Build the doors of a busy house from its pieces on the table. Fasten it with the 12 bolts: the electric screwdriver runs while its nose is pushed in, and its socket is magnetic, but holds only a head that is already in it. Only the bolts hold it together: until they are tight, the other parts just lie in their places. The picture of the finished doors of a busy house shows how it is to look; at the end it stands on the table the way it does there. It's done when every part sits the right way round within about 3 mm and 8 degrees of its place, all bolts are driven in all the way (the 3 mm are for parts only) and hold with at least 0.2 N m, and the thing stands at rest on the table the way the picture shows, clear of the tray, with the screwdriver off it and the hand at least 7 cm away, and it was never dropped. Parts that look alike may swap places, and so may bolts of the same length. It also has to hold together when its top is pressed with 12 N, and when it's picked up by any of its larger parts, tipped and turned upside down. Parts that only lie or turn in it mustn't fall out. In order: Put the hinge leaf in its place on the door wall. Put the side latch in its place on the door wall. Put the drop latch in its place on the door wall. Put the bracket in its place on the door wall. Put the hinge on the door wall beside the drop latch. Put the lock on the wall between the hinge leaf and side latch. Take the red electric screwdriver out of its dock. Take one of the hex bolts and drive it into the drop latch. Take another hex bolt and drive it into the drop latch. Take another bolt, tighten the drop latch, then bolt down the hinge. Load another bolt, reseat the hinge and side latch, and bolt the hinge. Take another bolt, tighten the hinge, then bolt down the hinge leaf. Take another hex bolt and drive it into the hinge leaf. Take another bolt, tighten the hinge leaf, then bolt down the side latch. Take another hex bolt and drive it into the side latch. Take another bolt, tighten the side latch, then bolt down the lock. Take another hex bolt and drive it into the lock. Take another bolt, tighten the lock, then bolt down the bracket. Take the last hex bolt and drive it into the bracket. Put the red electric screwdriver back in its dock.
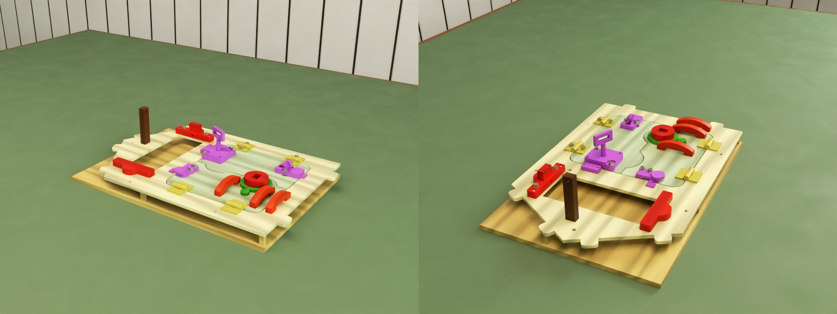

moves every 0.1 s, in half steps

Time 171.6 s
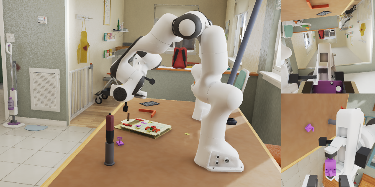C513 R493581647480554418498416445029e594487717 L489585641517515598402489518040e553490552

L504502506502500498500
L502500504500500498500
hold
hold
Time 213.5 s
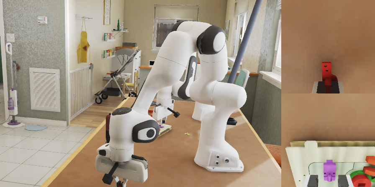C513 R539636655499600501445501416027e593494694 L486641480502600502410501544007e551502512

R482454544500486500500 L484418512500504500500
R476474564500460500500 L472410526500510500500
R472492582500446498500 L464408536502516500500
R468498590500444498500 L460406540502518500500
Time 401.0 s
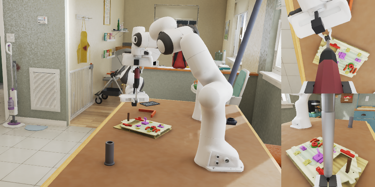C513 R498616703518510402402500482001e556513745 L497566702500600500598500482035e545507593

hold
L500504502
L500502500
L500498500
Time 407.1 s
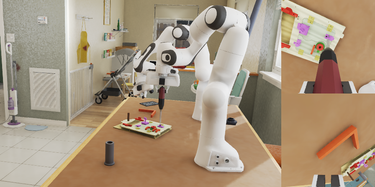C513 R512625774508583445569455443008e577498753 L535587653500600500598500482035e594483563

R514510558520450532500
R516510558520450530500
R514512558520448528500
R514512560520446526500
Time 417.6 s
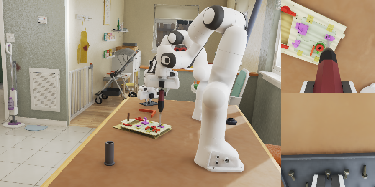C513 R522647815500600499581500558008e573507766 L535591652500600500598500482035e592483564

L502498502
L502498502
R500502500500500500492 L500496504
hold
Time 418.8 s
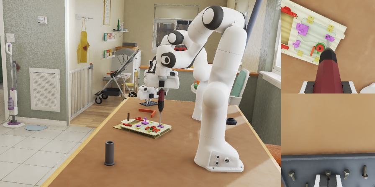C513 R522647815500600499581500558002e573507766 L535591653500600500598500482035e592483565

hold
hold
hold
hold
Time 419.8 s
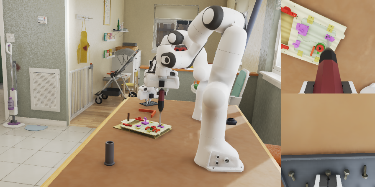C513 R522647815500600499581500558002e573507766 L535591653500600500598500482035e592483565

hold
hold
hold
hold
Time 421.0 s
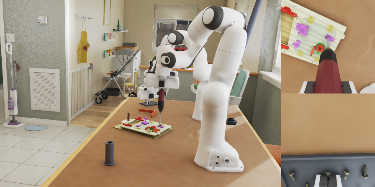C513 R522647815500600499581500558002e573507766 L535591653500600500598500482035e592483565

hold
hold
hold
hold
hold
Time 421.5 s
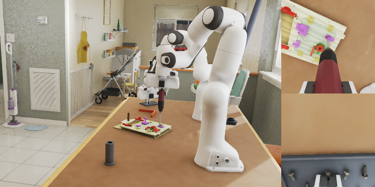C513 R522647815500600499581500558002e573507766 L535591653500600500598500482035e592483565

R500500500
R500494500 L500498500
R500484500 L500500498
R500472498 L500502498
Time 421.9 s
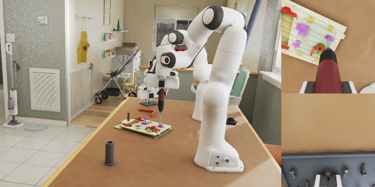C513 R523645815500600499581500558002e573506765 L535591652500600500598500482035e592483565

R500466492498502500500 L500502500
R498466476496514500500 L500502500
R500472458492528500500 L500502498
R498482450488542500500 L502502498
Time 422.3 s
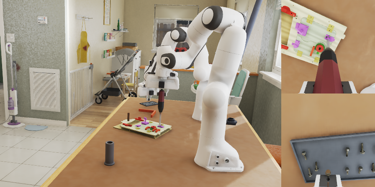C513 R522639810500600496587502549002e577500761 L535592652500600500598500482035e591483565

R498488448484552498500 L502502500
R496488442484558496500 L502504500
R496486436484560496500 L500506498
R496488432482558494500
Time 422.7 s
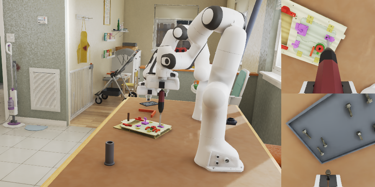C513 R522636799498599487599504513002e579497756 L535592652499600500598501482035e591483565

R498488432480556492500 L500504498
R500484430482556490500
R502484430482556488500
R500488430480556488500
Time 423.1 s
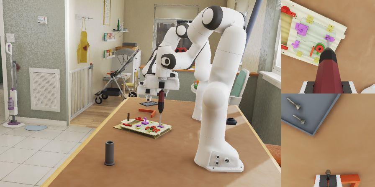C513 R521633782495596474593495463002e582493751 L535592652500600500598500482035e591483565

R500490428480556486500 L502504500
R500488428480556484500
R500486428480554482500 L500506500
R500488432480552480500
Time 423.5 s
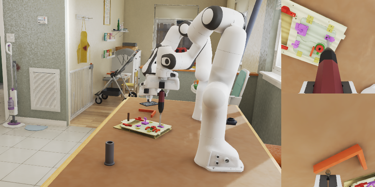C513 R521630767492592463567477430002e585491746 L535592652499600500598501482035e591483565

R500490434480552478500 L498506498
R500492434478552478500 L500506496
R500492434478552476500
R500494434478552474500 L502504498
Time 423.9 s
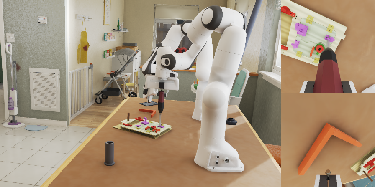C513 R521628753490587452529457415002e587489742 L535593652500600500598500482035e591483565

R500498432480550472500
R498502430478548472500 L502504500
R496502430478548470500 L502504502
R498504432478546468500 L500506502
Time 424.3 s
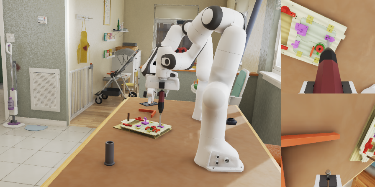C513 R521629738489581443485442420002e586489740 L535593652499600500598501482035e591483565

R500504432478546468500
R502504432478544466500 L498504500
R502502430476544464500 L498504498
R502502428476542464500
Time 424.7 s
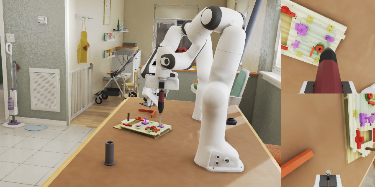C513 R522629723488574434444440443002e583490737 L535593652500600499598500482035e590483565

R500502428478542462500 L502506498
R498502430478540460500
R496502432476538460500 L502504498
R498502432476536460500 L500504498
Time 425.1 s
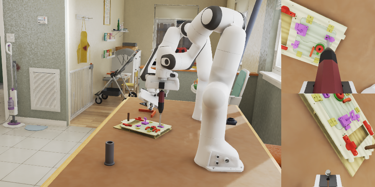C513 R521630707487566426414455475002e580492735 L535593652500600500598500482035e591483565

R500502432476536458500
R502502440476534458500
R500502446476530458500 L500504498
R498502458480526462500
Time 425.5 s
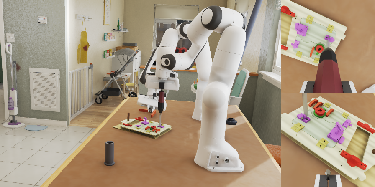C513 R522631693486556418401484505002e576494734 L535593652500600500598500482035e591483565

R498502464482522468500 L500504496
R500508464490512482500 L502504498
R500512464496504494500 L502504498
R500516470e482512486
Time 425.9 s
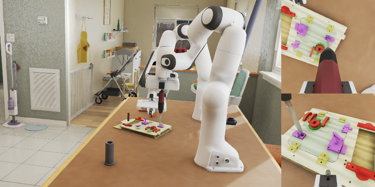C513 R522632686486551415401500516002e572497733 L535593652499600500598501482035e591483565

R500520480
R500520488
R498516492 L502506498
R498510494
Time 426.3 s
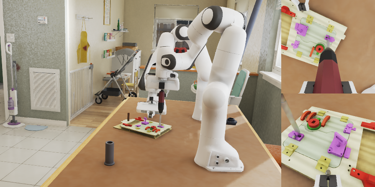C513 R521636682486551415401500516002e568499732 L535593652499600500598501482035e591483565

R500506494 L500504496
R500504496
R500506498 L500506498
R500508500
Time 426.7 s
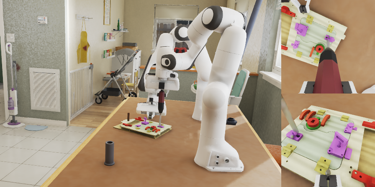C513 R521637681486551415401500516002e566500732 L535593652500600501598501481035e591483565

R500508500 L500506498
R500508500
R500510502 L500506498
hold
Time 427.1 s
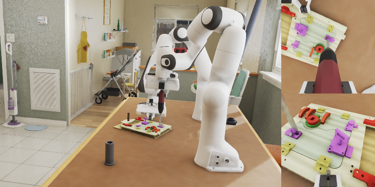C513 R521639681486551415401500516002e565502732 L535593652500600500598500482035e591483565

L498506498
R498500500
R498502500
R500502500
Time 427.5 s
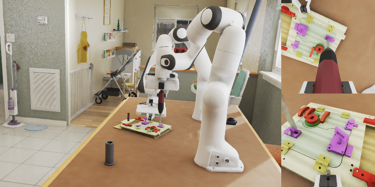C513 R521640681486551415401500516002e564502732 L535593652500600500598500482035e590483565

R500502500
R500502500 L502506498
R500504500
hold
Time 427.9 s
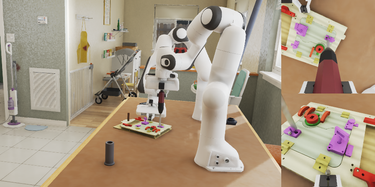C513 R521640681486551415401500516002e564502732 L535593652500600500598500482035e591483565

R500504500
L500504498
L500504500
R500506500
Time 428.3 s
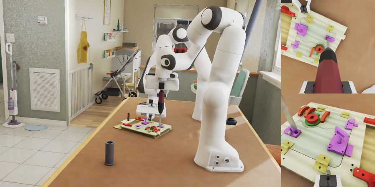C513 R521640681486551415401500516002e564502732 L535593652500600500598500482035e590483565

hold
hold
hold
hold
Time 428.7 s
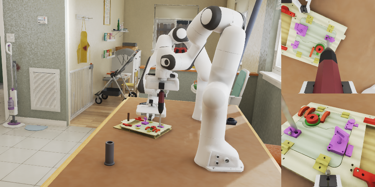C513 R521640681486551415401500516002e564502732 L535593652500600500598500482035e590483565

hold
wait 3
L500506498
hold
hold
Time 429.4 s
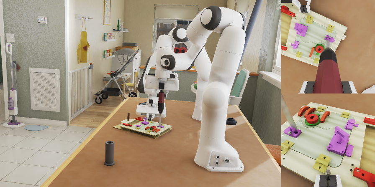C513 R521640681486551415401500516002e564502732 L535594652500600500598500482035e590483565

hold
hold
hold
hold
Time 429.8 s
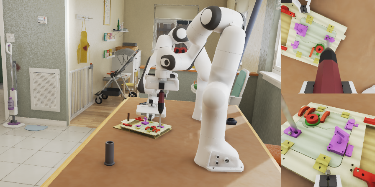C513 R521640681486551415401500516002e564502732 L535594652500600500598500482035e590483565

hold
hold
hold
hold
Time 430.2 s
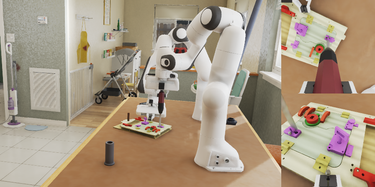C513 R521640681486551415401500516002e564502732 L535594652500600500598500483035e590483565

hold
hold
hold
hold
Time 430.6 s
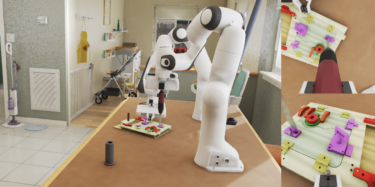C513 R521640681486551415401500516002e564502732 L535594652500600500598500482035e590483565

hold
hold
hold
L502506498
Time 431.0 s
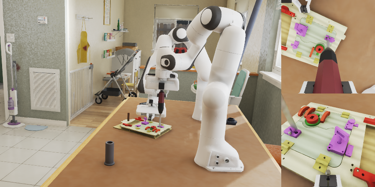C513 R521640681486551415401500516002e564502732 L535594652500600500598500482035e590483565

hold
hold
hold
hold
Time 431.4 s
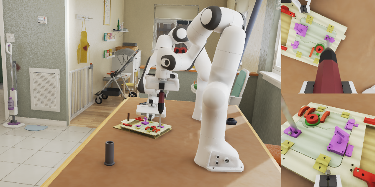C513 R521640681486551415401500516002e564502732 L535594652499600500598501482035e590483565

hold
hold
hold
hold
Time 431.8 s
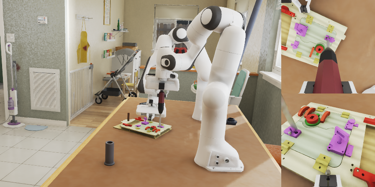C513 R521640681486551415401500516002e564502732 L535594652499600500598501482035e590483565

hold
hold
hold
hold
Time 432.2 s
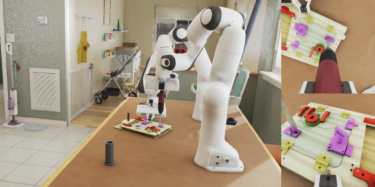C513 R521640681486551415401500516002e564502732 L535594652499600500598501482035e590483565

hold
hold
hold
L500500500
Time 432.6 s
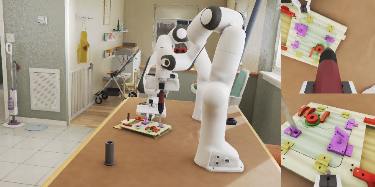C513 R521640681486551415401500516002e564502732 L535594652499600500598501482035e590483565

L500496500
L500494500
L500490500
L500482500
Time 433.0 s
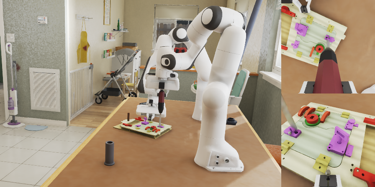C513 R521640681486551415401500516002e564502732 L535593652500600500598500482035e591483565

L502474500e520500498
L506476510
L508484518
L508496514
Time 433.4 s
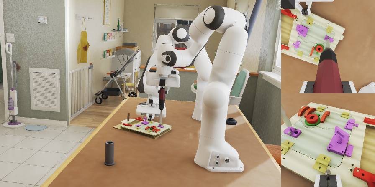C513 R521640681486551415401500516002e564502732 L536589654499600499598500482035e593484565

L506504510
L504510506
L500510502
L498506500
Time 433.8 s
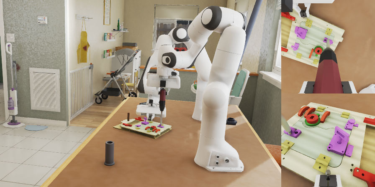C513 R521640681486551415401500516002e564502732 L537591655500600500598500482035e591484566

L500504500
hold
L500502500
L500502500
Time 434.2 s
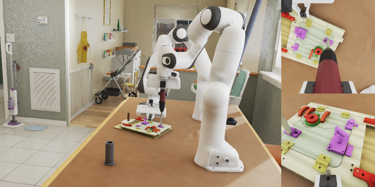C513 R521640681486551415401500516002e564502732 L537592655500600500598500482035e590484566

L500504498
L500506498
L500508500
L500506500
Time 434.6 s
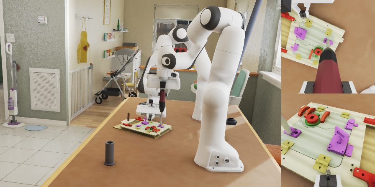C513 R521640681486551415401500516002e564502732 L537592655500600500598500482035e590484566

L500504498
L500504496
hold
hold
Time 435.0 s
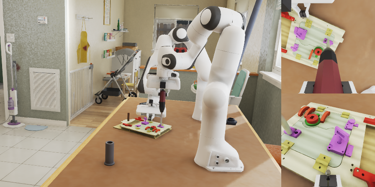C513 R521640681486551415401500516002e564502732 L537593655500600500598500482035e590484566

L502504500
hold
L500504502
L498504500
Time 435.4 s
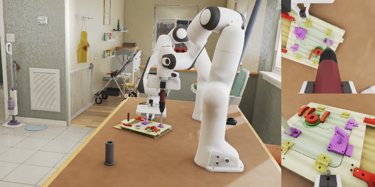C513 R521640681486551415401500516002e564502732 L537593656500600500598500482035e590484566

L500504498
L500504496
hold
hold
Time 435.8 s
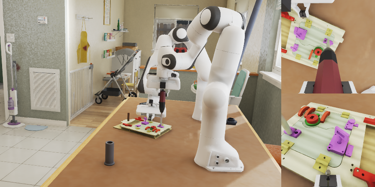C513 R521640681486551415401500516002e564502732 L537593655500600500598500482035e590484566

hold
hold
L500506500
hold
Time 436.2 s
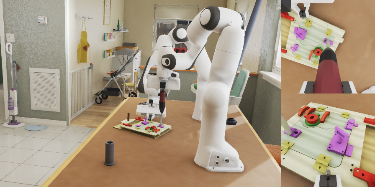C513 R521640681486551415401500516002e564502732 L537593655500600500598500482035e590484566

L498504498
hold
L500504498
hold
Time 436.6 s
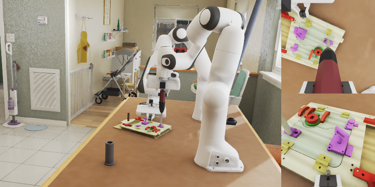C513 R521640681486551415401500516002e564502732 L537593655500600500598500482035e590484566

L502506498
hold
hold
hold
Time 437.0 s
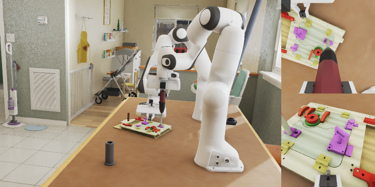C513 R521640681486551415401500516002e564502732 L537593655500600500598500482035e590484566

L500506500
hold
hold
L502504498
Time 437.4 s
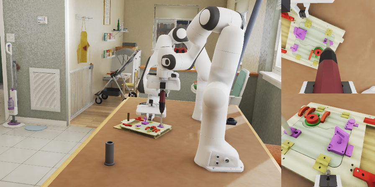C513 R521640681486551415401500516002e564502732 L537593655500600500598500482035e589484566

L502506498
hold
hold
hold
